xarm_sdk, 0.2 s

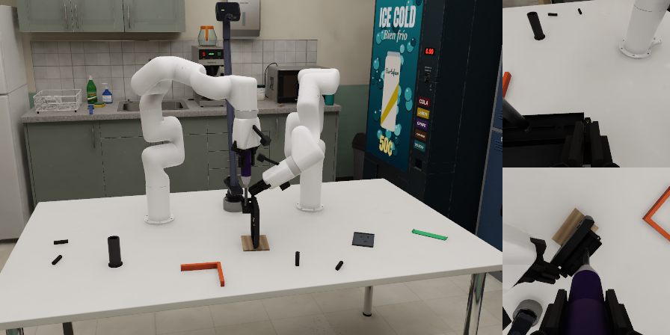R 387 -30 331, 0 1 -100, 53 -85 -1, 35. L 320 19 195, -15 -83 -54, -98 19 -1, 8. Camera 1999 -380 785, -94 21 -28, 22 98 0
right.set_servo_cartesian([386.7, -30.3, 330.8, -179.7, -0.3, 32.2])
right.set_gripper_position(336)
left.set_servo_cartesian([319.7, 19.2, 195.3, -178.9, -57.3, -101.9])
left.set_gripper_position(72)

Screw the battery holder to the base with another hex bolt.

right.set_servo_cartesian([387.7, -30.3, 341.9, -179.7, -0.3, 32.2])
right.set_gripper_position(0)
left.set_servo_cartesian([317.7, 19.3, 197.4, -179.7, -56.9, -101.3])
left.set_gripper_position(86)
